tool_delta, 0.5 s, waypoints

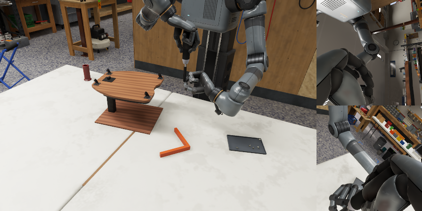R 117 276 851, 12 99 -1, 98 -12 -16, 19, tips 11 28 123, 25 65 124, 6 61 124, -14 43 57. L 118 423 854, -98 9 20, -11 58 -81, 0, tips 18 -40 108, 24 -51 109, 6 -44 67, -13 -42 59. Base. Camera 1406, 1 54 84, 100 -2 0

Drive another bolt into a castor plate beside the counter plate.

R503500500499495542485t508536485i499483493m500485493r500499500 L499499501500500500501t501496498i500505497m500500500r500500500 B500500500
